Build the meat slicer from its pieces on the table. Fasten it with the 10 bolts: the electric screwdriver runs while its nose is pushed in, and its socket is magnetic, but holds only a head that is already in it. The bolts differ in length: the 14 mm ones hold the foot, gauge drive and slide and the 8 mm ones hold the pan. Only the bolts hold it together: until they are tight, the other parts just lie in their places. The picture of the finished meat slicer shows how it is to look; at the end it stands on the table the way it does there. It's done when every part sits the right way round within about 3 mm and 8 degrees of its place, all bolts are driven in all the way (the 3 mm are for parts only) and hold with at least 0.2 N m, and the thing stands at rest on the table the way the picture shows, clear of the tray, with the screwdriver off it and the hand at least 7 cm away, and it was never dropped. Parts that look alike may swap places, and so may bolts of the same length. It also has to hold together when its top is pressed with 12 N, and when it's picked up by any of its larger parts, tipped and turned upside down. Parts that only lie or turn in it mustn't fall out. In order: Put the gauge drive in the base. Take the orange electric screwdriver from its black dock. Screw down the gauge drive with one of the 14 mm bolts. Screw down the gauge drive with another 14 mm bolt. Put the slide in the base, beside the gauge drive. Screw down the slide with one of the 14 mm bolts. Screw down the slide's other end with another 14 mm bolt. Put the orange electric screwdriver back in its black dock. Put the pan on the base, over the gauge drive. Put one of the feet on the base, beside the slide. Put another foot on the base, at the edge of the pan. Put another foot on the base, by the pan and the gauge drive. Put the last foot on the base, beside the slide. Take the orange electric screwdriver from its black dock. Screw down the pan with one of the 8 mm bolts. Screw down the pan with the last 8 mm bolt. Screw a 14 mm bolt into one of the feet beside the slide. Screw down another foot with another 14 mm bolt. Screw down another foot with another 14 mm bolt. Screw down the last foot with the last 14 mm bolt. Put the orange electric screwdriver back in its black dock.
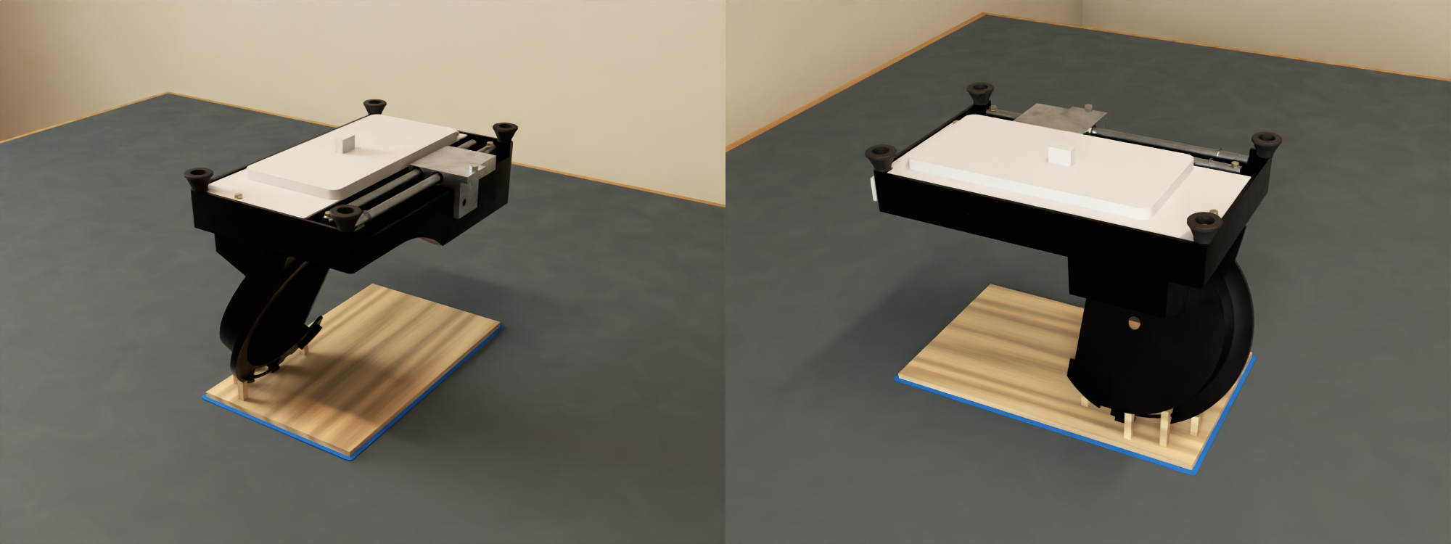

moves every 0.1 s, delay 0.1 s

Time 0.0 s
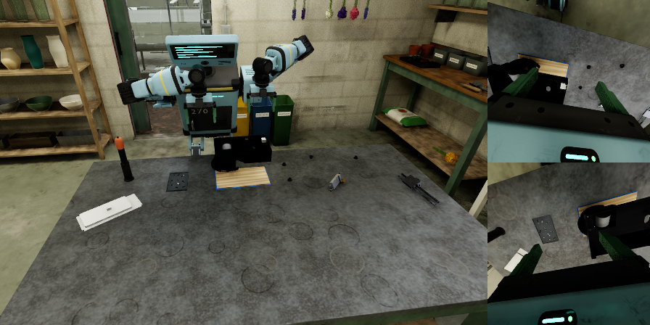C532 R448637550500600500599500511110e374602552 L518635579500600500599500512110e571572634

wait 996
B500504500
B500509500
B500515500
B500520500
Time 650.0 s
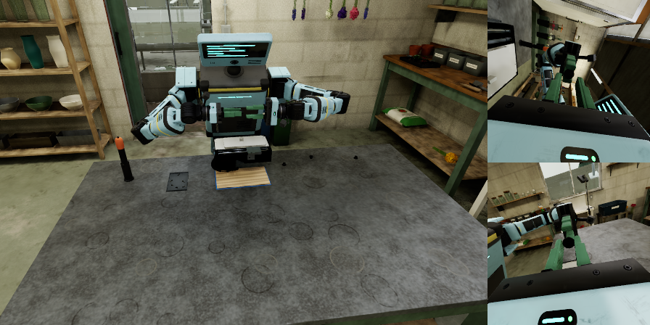C532 R494617534599503510510501401022e377652557 L499617534401498489502400499027e614627587

R495509497498500510500
R491515494497500518500
R487520492496500525500
R484523490495500530500
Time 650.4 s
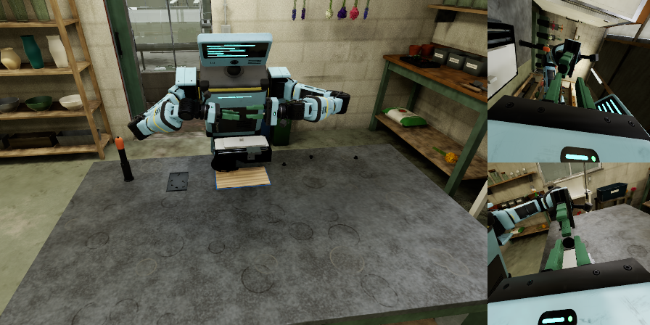C532 R491622532597523510510500400022e375646556 L499617534401498489502400499027e614627587

R481525488495501533500
R479525488495500534500
R479524488495500534500
R478523488495500535500
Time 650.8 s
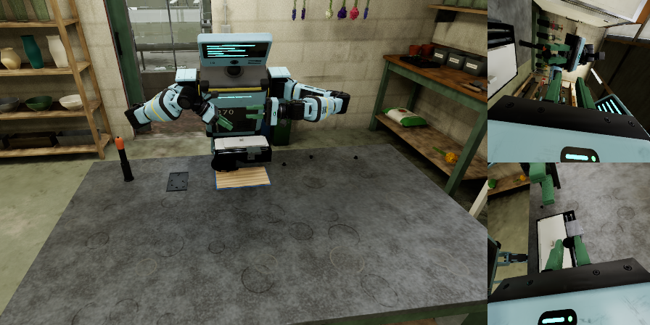C532 R482633527574567506510498401022e376630552 L499617534401498489502400499027e614627587

R477523488495500535500
R477522489496499534500e524470490
R478521490496499532500
R481520492496499528500
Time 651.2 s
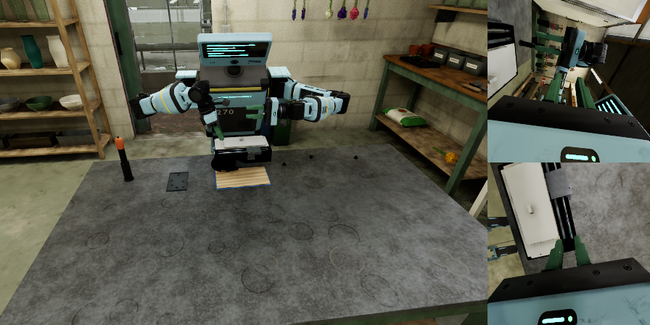C532 R472643522531595502512498401022e385617547 L499617534401498489502400499027e614627587

R485520494497499522500 L500501500
R490517495498500514500
R495515497499500507500
R499510499
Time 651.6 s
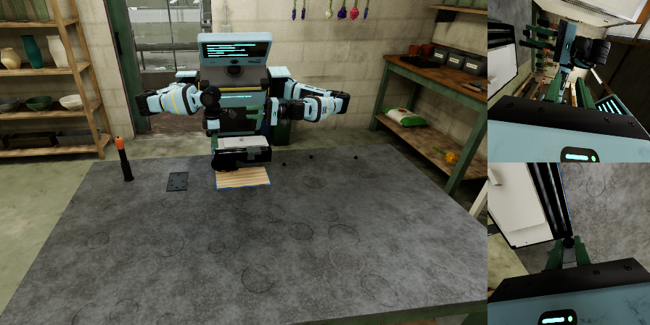C532 R466651519503600498513498401022e393612545 L499618534401498489502400499027e614627587

R501506500
R501503500500500500500
hold
hold
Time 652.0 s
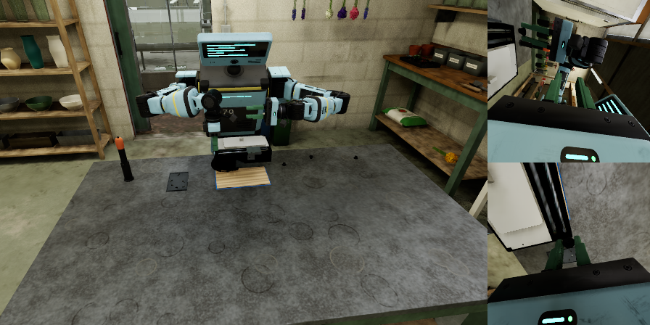C532 R466653519502600498513498401022e393613544 L499618534401498489502400499027e614627587

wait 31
R500503500
R500506500
R500507499
R500507499500500501500
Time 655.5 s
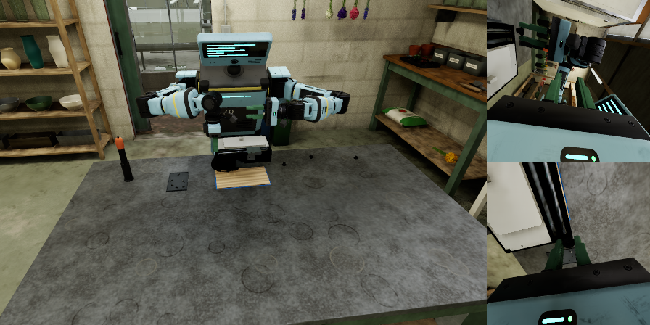C532 R466655519502600498513498401022e393614544 L499618534401498489502400499027e614627587

R500506500
R501504500
R500502500
R500502500
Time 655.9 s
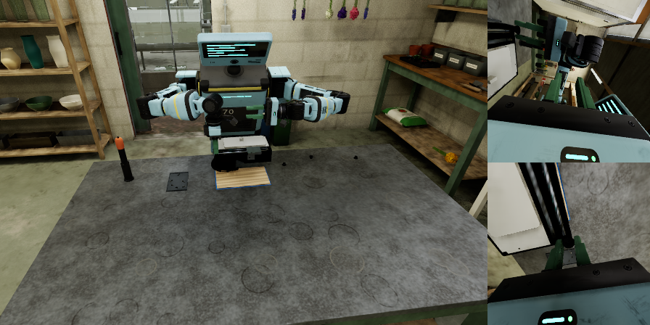C532 R466657519501600498513498401022e394615544 L499618534401498489502400499027e614627587

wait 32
R500501500500500500507
hold
R500500500500500500515
R500500500500500500509
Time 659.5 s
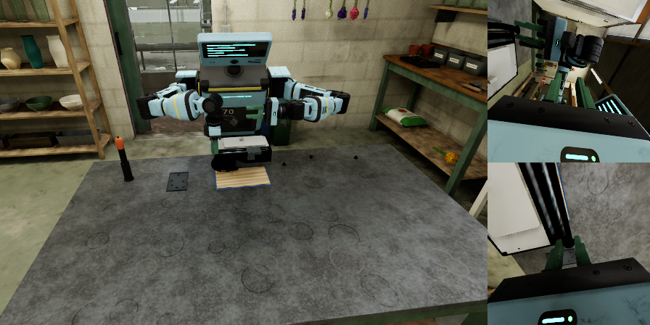C532 R466657519501600498513498401022e394615544 L499618534401498489502400499027e614627587

hold
R500499500
R500497500
R500494501
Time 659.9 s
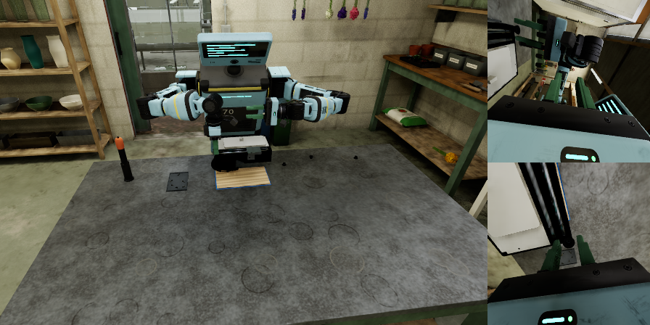C532 R466657519501600498513498401031e394615544 L499618534401498489502400499027e614627587

R500491501
R500485501
R500480500
R500475500
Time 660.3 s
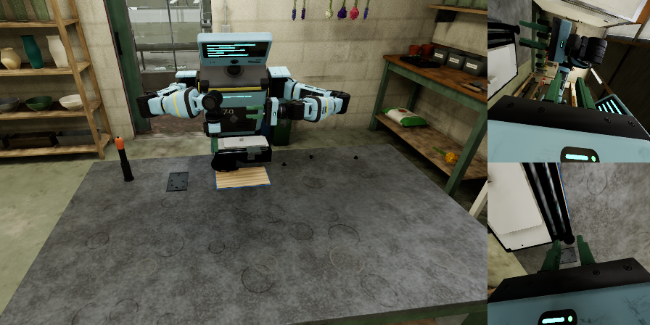C532 R466653519501600498513498401031e394613544 L499618534401498489502400499027e614627587

R500473500e502480503
R500478500e501478504
R500486500
R500493500e501492502
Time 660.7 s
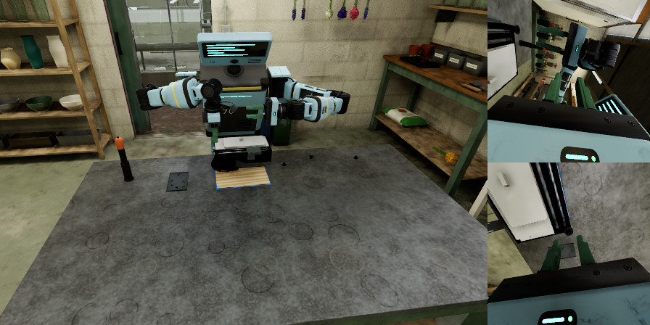C532 R466642519501600498513497401031e395605545 L499618534401498489502400499027e614627587

hold
hold
hold
hold
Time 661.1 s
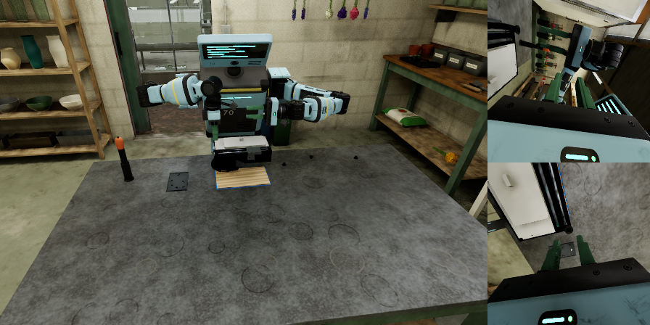C532 R466640519501600498513498401031e395603546 L499618534401498489502400499027e614627587

hold
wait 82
B496500500
B484500500
B468499500
